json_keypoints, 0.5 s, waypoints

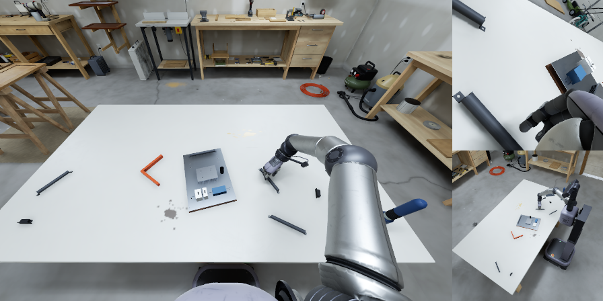R 511 -209 794, 3 -6 -100, -47 88 -7, 16, tips 13 19 104, 13 59 105, 5 36 62, -9 34 55. Base. Head 0 50. Camera 129 -2 1436, 65 0 -76, 0 -100 0
{"arm": {"points": [507.0, -202.1, 914.0, 519.3, -225.0, 795.5, 502.3, -193.2, 793.1], "thumb": [12.7, 19.0, 104.3], "index": [12.8, 59.3, 105.4], "middle": [5.5, 36.2, 62.2], "ring": [-8.6, 33.6, 55.1]}, "base": [0.0, 0.0, 0.000], "head": [-0.001, 0.866]}

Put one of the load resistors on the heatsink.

{"arm": {"points": [505.2, -202.1, 895.3, 515.3, -220.9, 776.5, 502.7, -197.2, 774.7], "thumb": [12.8, 24.7, 103.5], "index": [12.8, 54.0, 105.0], "middle": [5.5, 36.2, 58.8], "ring": [-8.6, 33.6, 51.8]}}
